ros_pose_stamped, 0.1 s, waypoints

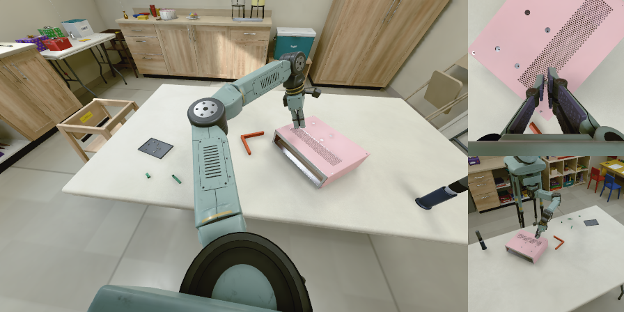R 822 -199 154, -7 -38 -92, -97 24 -3, 5. Base. Camera 234 10 574, 65 9 -75, 13 -99 0
pose: {position: {x: 0.8222, y: -0.1991, z: 0.1540}, orientation: {x: 0.603, y: -0.772, z: 0.134, w: 0.148}}
gripper: {position: 0.0052}
base: {forward: 0.0000, left: 0.0000, turn_left: 0.000}

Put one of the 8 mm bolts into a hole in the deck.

pose: {position: {x: 0.8006, y: -0.2626, z: 0.1540}, orientation: {x: 0.547, y: -0.833, z: 0.053, w: 0.065}}
gripper: {position: 0.0000}
base: {forward: 0.0000, left: -0.0008, turn_left: 0.000}
